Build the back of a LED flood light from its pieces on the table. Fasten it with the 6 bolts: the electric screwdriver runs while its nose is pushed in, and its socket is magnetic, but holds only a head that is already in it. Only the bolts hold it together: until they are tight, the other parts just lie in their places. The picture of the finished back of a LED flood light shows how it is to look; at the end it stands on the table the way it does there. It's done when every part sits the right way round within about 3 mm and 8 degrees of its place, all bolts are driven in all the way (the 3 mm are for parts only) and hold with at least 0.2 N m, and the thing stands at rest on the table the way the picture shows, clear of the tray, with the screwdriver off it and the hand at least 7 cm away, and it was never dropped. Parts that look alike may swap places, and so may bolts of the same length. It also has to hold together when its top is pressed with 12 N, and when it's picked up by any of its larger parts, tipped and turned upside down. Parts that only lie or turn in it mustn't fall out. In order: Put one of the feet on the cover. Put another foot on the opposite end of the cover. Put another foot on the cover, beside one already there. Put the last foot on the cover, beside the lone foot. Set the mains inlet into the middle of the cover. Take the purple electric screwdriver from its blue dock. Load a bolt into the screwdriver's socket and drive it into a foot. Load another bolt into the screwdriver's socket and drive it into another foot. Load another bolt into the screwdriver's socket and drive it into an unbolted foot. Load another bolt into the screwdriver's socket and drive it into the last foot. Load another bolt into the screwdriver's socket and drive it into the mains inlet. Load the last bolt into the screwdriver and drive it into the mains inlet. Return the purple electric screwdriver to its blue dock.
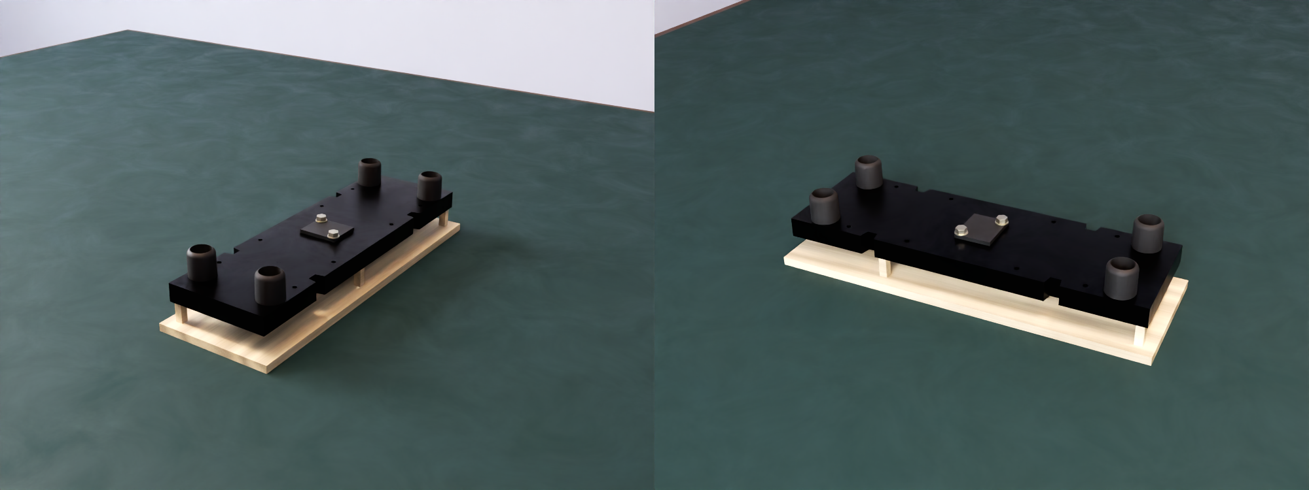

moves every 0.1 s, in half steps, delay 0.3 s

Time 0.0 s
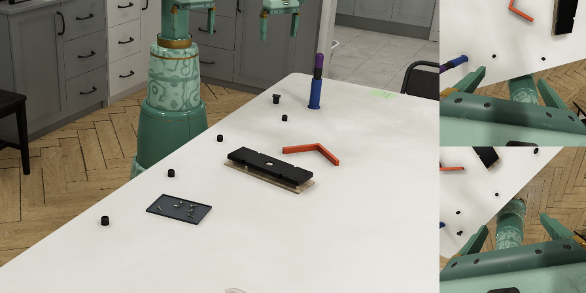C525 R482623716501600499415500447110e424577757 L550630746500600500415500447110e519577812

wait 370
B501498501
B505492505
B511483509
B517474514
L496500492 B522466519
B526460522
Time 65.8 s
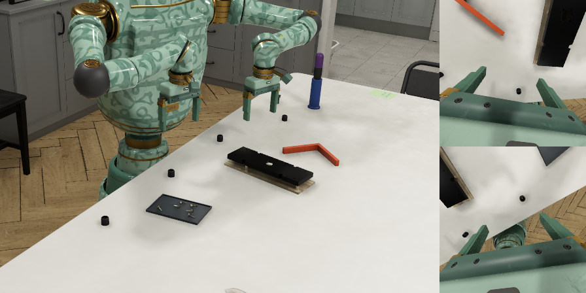C525 R476676665500600500428500431100e427625614 L538682708500600500427500432100e577622770

R556520559500446500500 L561516563500518500500
R555520561501446498489 L558516566500518500489
R553520562501444498500e567538550 L552516571500518500500
R548522565501444498500 L544516576501518498500
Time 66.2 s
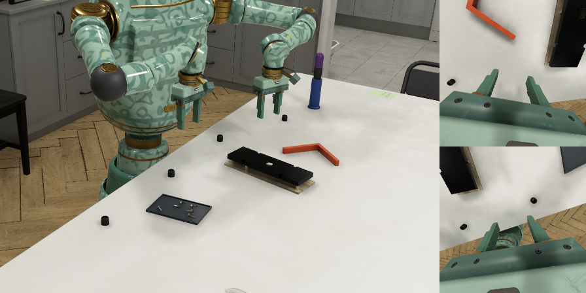C525 R484679672500600500447500415047e438629618 L546685716500600500421500438048e576622782

R547524567500444500500 L540516581501518498500
R544526568499446497500e555540563 L534518581500518500500
R539528570501446498500 L529518582500518500500
R532528574501446498500 L522516584500518500500
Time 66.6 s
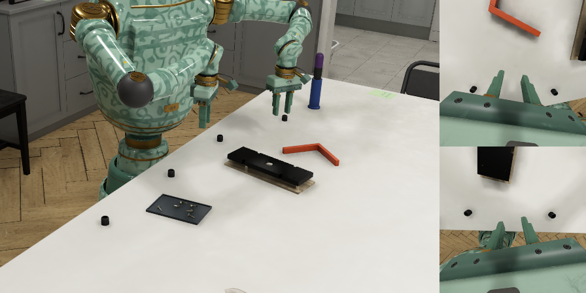C525 R495683684500600500484500401036e453637629 L557688730500600500414500449037e571620801

R527528577501444498500e534542573 L517514586500518500500
R520530577501444498500 L511516586500518500500
R511530578501446498500 L506516587501518498500
R505532572501450498500 L502518581501516498500
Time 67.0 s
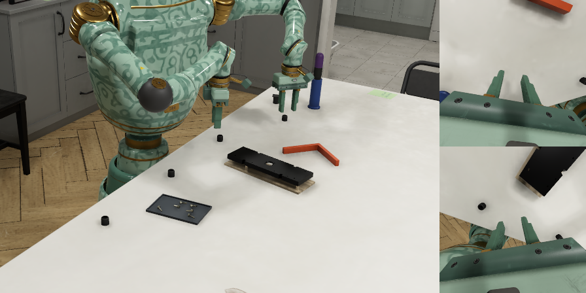C525 R504689699500600500523500403036e463644642 L564692748500600500408500461037e563614817

R503536560501460498500e503540558 L498524567500514500500
R501536540500472500500 L497528546500510500500
R499530521500486500500 L499526523
R497520508501494498500 L499518508
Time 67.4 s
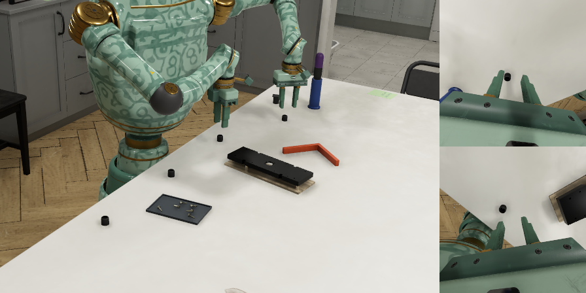C525 R508695715500600501558501419036e468652657 L565696765500600500404500473037e552607828

hold
hold
hold
hold
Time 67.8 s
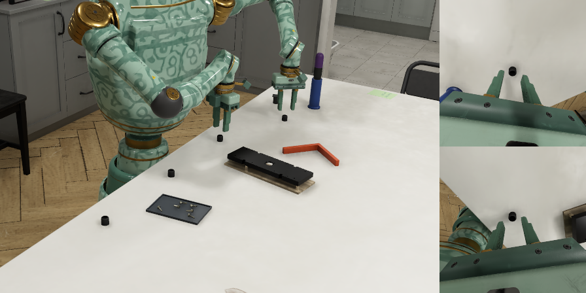C525 R508702721500600501569501427036e467657663 L565701772500600500403500477037e550605830

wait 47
R500500500 L500500500
R500506500 L499506502
R500514500 L499514504
R498524499 L499522504
R498530499e483524511 L499528502
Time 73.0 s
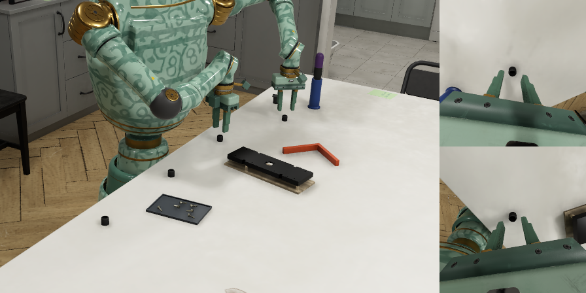C525 R508702721500600501569500427036e467658663 L565701772500600500403500477037e550605830

R500530500 L499528502
R500526500 L499526502
R498520499 L499520502
R498512499 L498512499
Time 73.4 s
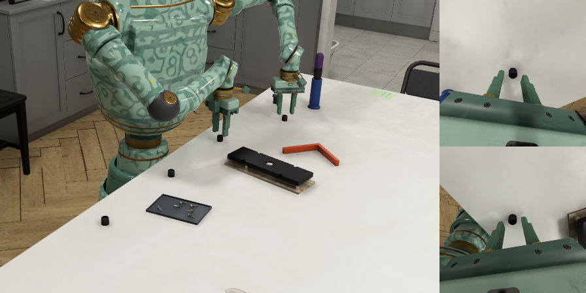C525 R508707720500600501569501427036e465661664 L565706772500600500403500477037e552607829

R500506500
L500500500
hold
hold
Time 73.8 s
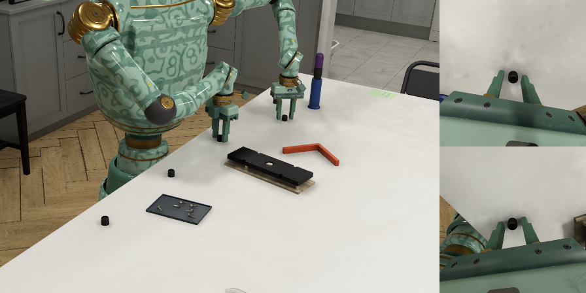C525 R508711720500600501569501427036e463664665 L565710772500600500403500477037e554608827

R500498500500500500464 L500500500500500500463
hold
hold
hold
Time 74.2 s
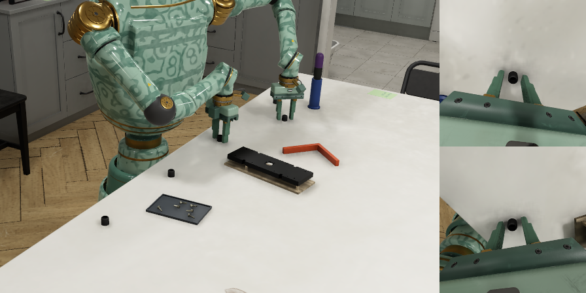C525 R508711721500600501569501427036e463664666 L565710773500600500403500477037e554608827

hold
hold
hold
hold
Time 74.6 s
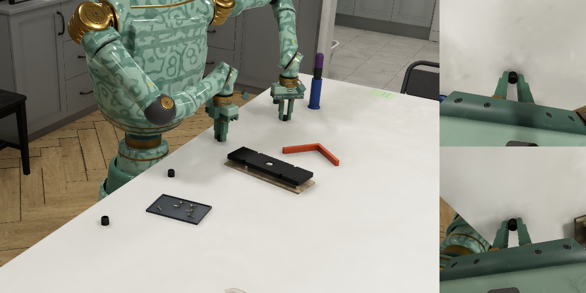C525 R509711721500600501569501427019e463664666 L565710772500600500403500477019e554609827

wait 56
R498496499 L498494499
R498486499 L498484499
R498470499 L500470500
R499452502 L500450500e476486519
R501440498500504500500 L500440494
R502436488499516502500 L500444477500498500500
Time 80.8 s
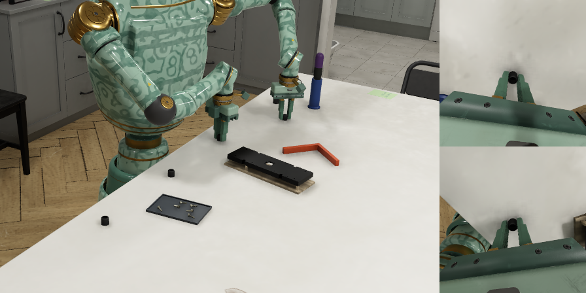C525 R508710720500600501569500427019e463663665 L565709772500600500403500477019e553608827

R508438471499532502500e519452469 L499456453502494501500
R512448451499550502500 L502474425502490501500
R517456438500564500500 L503486406500488500500
R518464428500574500500e493456445 L503492398500488500500
